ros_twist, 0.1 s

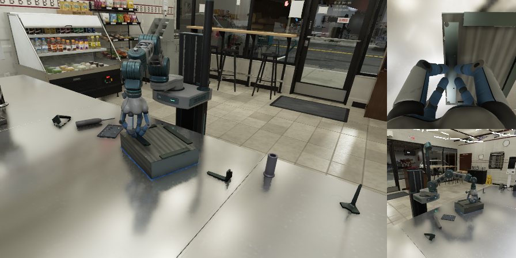R 657 287 891, 0 0 -100, -46 89 0, 27, tips 0 -23 157, 23 0 156, 0 23 156, -23 0 157. Base. Camera 1328 1029 1358, -76 -51 -41, -57 82 5

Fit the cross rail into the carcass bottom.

twist: {linear: {x: 0.073, y: 0.038, z: -0.017}, angular: {x: 0.00, y: 0.00, z: 0.00}}
gripper: {position: 0.012}
thumb: {thumb_x: 0.000, thumb_y: 0.000, thumb_z: 0.000}
index: {index_x: 0.000, index_y: 0.000, index_z: 0.000}
middle: {middle_x: 0.000, middle_y: 0.000, middle_z: 0.000}
ring: {ring_x: 0.000, ring_y: 0.000, ring_z: 0.000}
cmd_vel: {linear: {x: 0.000, y: 0.000}, angular: {z: 0.00}}
